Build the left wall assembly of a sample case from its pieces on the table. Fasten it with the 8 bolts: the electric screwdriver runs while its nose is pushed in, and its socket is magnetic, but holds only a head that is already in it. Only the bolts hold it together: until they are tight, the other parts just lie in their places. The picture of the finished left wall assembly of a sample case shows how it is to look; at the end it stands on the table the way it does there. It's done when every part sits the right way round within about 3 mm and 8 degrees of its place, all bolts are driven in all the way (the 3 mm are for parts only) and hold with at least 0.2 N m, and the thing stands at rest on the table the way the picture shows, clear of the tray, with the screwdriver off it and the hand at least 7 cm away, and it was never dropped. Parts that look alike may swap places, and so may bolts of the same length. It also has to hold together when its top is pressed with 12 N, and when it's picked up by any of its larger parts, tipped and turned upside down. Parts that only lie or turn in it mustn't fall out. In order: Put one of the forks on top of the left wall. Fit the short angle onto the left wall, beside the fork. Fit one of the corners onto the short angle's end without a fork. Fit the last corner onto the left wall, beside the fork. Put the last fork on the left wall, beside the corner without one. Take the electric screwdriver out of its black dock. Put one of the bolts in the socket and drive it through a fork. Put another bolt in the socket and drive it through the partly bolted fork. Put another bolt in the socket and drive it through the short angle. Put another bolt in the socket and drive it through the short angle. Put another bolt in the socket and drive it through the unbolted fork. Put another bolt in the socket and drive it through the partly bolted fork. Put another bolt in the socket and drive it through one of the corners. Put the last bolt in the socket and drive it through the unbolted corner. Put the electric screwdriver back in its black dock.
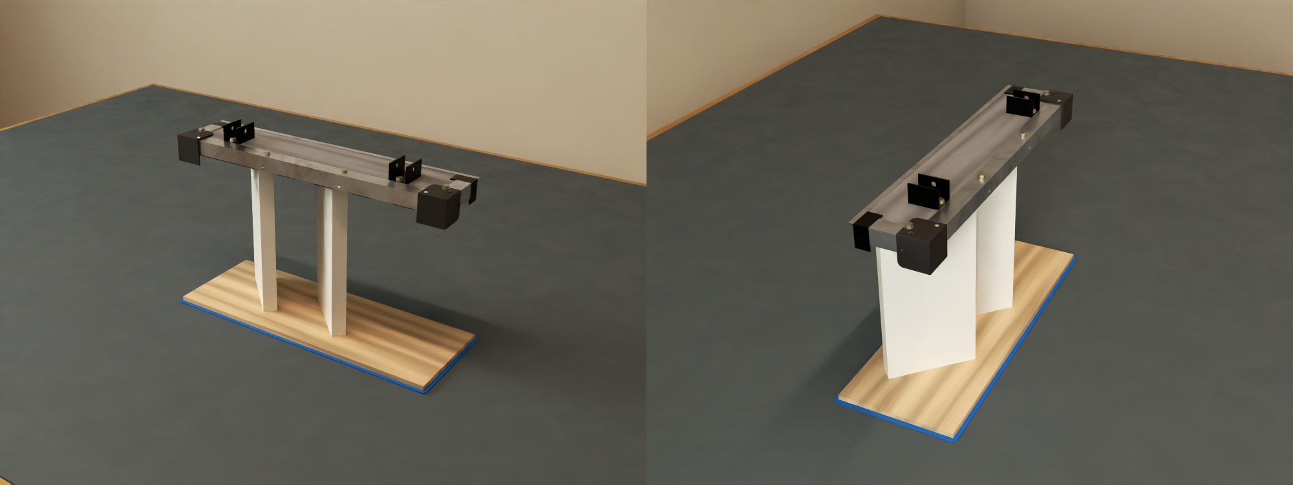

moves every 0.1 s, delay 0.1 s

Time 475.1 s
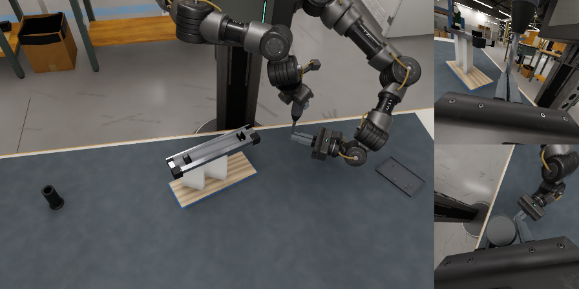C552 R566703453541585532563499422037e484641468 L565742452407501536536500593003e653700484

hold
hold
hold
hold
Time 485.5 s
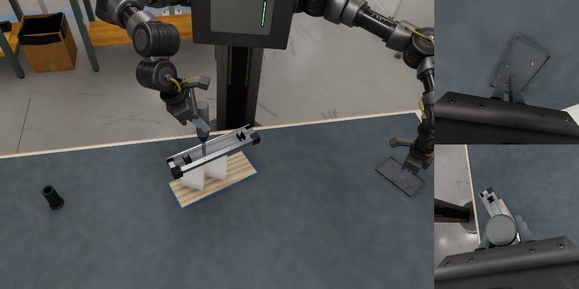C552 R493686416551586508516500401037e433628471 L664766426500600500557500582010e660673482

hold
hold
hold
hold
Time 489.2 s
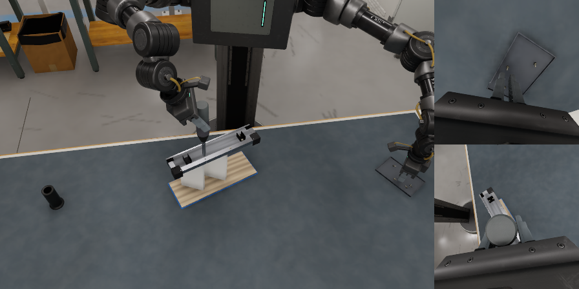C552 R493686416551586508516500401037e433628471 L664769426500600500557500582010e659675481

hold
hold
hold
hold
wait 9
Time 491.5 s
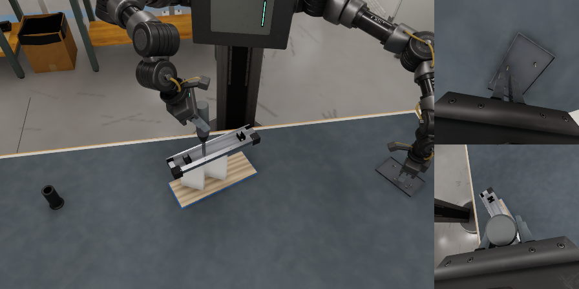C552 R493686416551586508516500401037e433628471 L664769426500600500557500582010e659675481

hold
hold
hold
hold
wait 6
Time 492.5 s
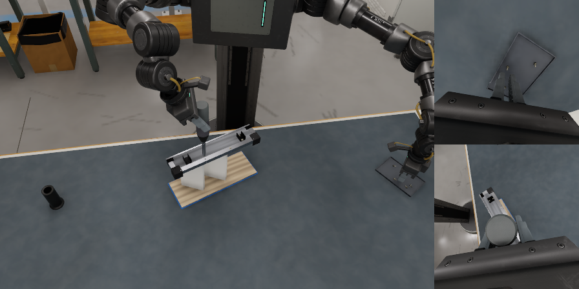C552 R493686416551586508516500401037e433628471 L664769426500600500557500582010e659675481

hold
hold
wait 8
R501500501 L499501501
R502502502 L498503502500499500500
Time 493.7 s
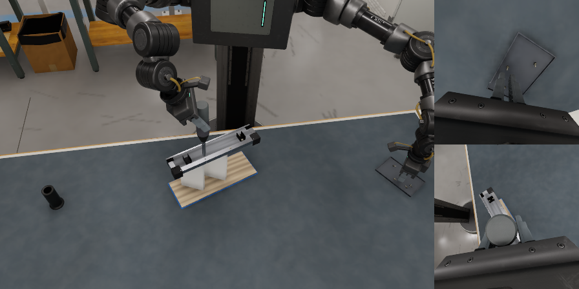C552 R493686416551586508516500401037e433628471 L664769426500600500557500582010e659675481

R502504502 L498504503500498500500
R501505501 L497503503
R500505501 L498503502500499500500
R500504501 L499503501
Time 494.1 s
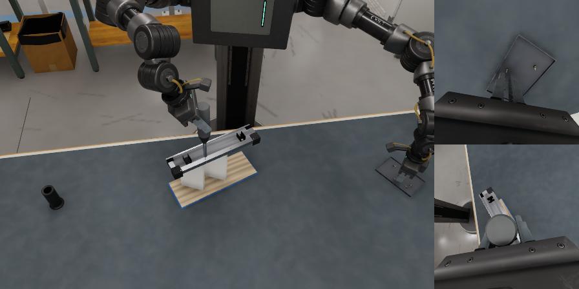C552 R494688416551586508516500401037e433630471 L663771427500600500555500583010e659675482

R500504500
R500504499 L500501500
R500503500 L500502500
R501502501 L500504500
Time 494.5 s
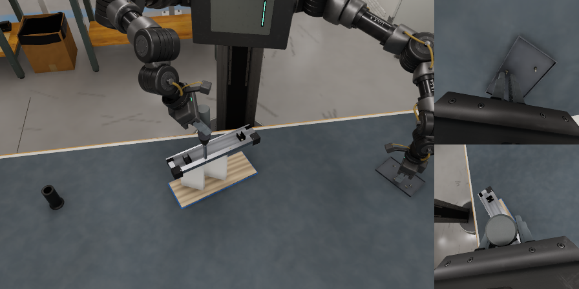C552 R494690416551586508516500401037e432631470 L663772427500600500555500583010e659676481

R500501502
R498501502 L500501500
R497501501 L500500500
R498501499
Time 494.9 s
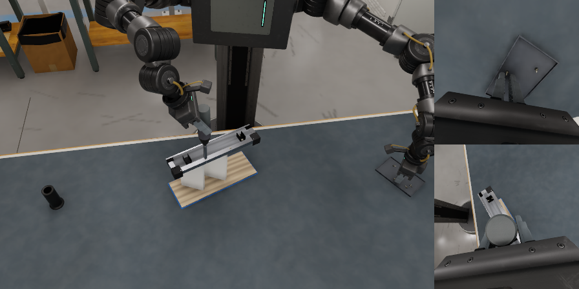C552 R494690417551586507516499401037e431631471 L663773427500600500555500583010e658677481

R500501498 L500501500
R503499499 L500502500
R503498501 L500502501
R501499504 L500501501
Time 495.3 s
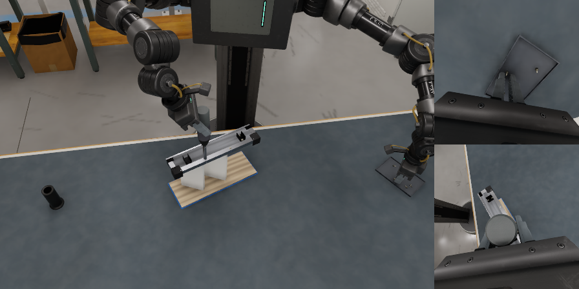C552 R493691416551586509516500401037e433632470 L663773427500600500555500583010e658677481

R499499503 L500501500
R496500502
R497501500
R500501500 L500501501
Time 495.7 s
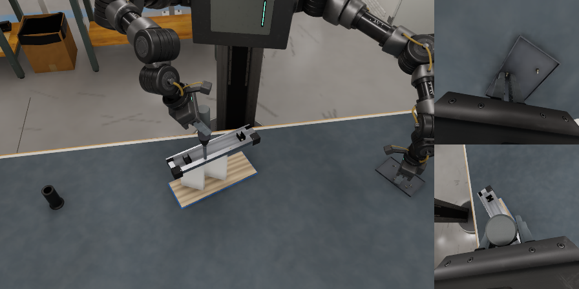C552 R493691417551586507516499401037e431632470 L663774426500600500555500583010e658677481

hold
R501501500
hold
hold
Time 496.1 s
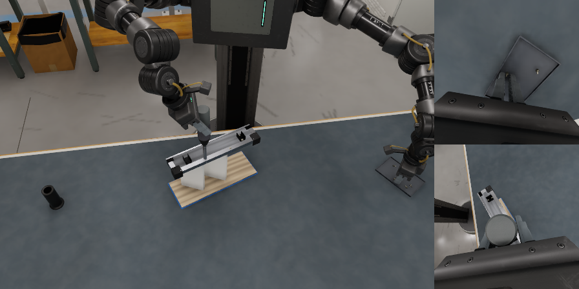C552 R493691417551586508516499401037e431632470 L663774427500600500555500583010e658677481

hold
Re504518493 Le499534509
L500501500
R500503500500500500500 L502504503
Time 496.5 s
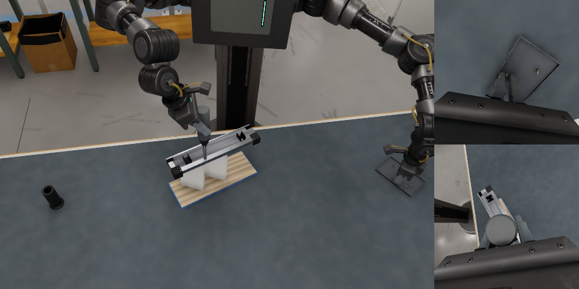C552 R493691417551586507516499401037e432634469 L663774426501600499555500583009e658679481

R500504500 L501505503
R500505500
L500505501
hold
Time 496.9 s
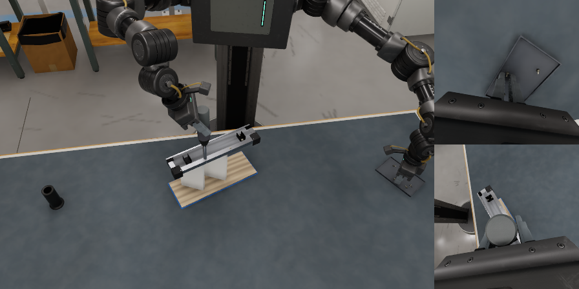C552 R493692417551586507516499401037e432637468 L663774426500600499555500583009e658686483

L500506501
R501504499
L501506501500500500497
R501505499
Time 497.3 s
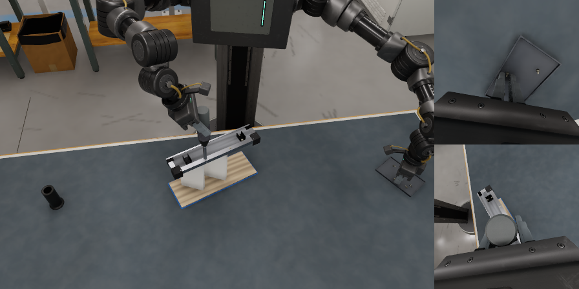C552 R493692417551586507516499401037e432637468 L663774426500600499555501583009e658686483

L501507501
hold
L499507499501500500500
R501505498
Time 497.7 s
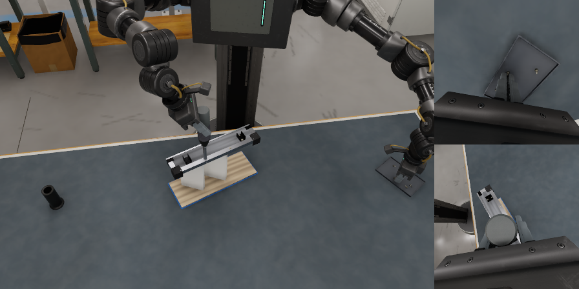C552 R493692417551586507516498401037e432637468 L663774427500600499555501584003e658686483

R501505499 L499506499500500500495
R501505499
R501505499
L499507499
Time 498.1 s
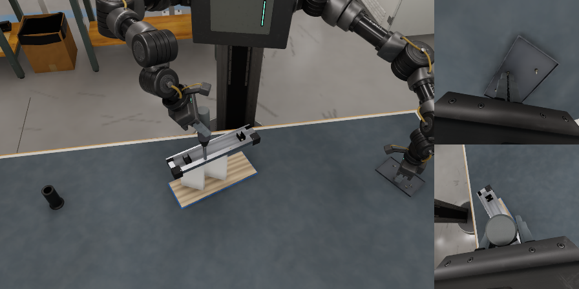C552 R493693417551586507516498401037e432638468 L663774427500600499555501584002e658686483

hold
hold
R501505499
L499506499
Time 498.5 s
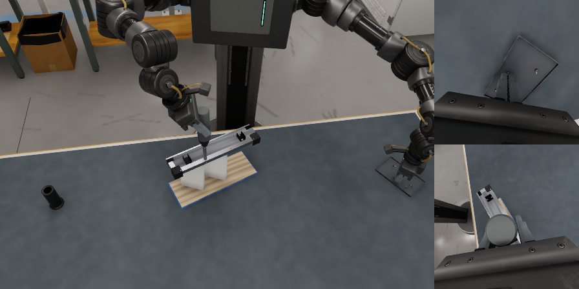C552 R493693417551586507516498401037e432638468 L663774427500600499555501584002e658686483

hold
R500505498
L499507498
R501505499
